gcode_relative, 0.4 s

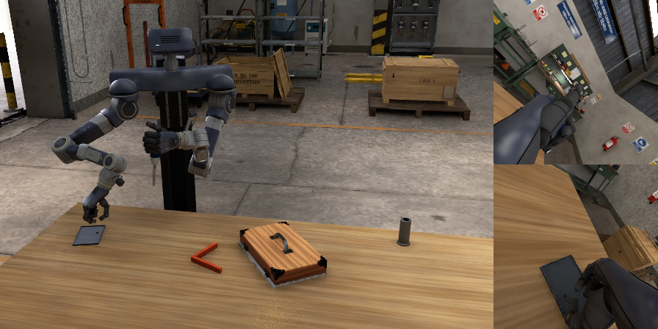R 436 -327 51, -1 7 -100, 44 -90 -7, 4, tips 18 33 107, 18 61 108, 6 44 74, -10 40 66, -21 39 59. L 540 -140 427, -17 -97 16, -98 15 -11, 0, tips 64 -96 80, 22 -34 69, 5 -33 71, -11 -32 70, -29 -45 76. Base. Camera 2255 -41 946, -92 15 -35, 17 99 -1

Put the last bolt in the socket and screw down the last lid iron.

T1 G91 G1 X-3.5 Y-7.3 Z-1.0 A-0.9 B0.7 C-1.1 S4.2
T2 G91 G1 X-1.5 Y-6.1 Z2.9 A-0.3 B0.1 C-0.1 S0.0
